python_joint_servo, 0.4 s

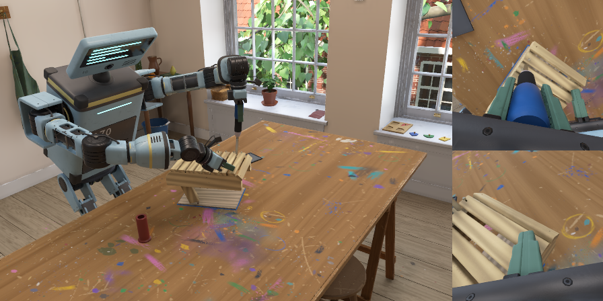R joints 108 5 -90 59 -75 34 -27, 653 134 187, 29 75 -60, 93 -36 0, 0. L joints 123 38 -75 73 90 -110 -98, 587 287 334, 0 0 -100, 72 -70 0, 36. Torso joints 417. Base. Camera 1536 -932 868, -59 70 -40, 78 63 -6
right.servo_j([1.876, 0.091, -1.579, 1.032, -1.313, 0.598, -0.467])
right.gripper.move(0.000)
left.servo_j([2.151, 0.662, -1.312, 1.277, 1.579, -1.924, -1.714])
left.gripper.move(0.036)
torso.move(0.417)
base.move(0.000, 0.000, 0.000)

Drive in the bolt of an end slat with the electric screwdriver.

right.servo_j([1.874, 0.085, -1.580, 1.021, -1.311, 0.606, -0.472])
left.servo_j([2.194, 0.671, -1.383, 1.281, 1.624, -1.893, -1.714])
left.gripper.move(0.026)
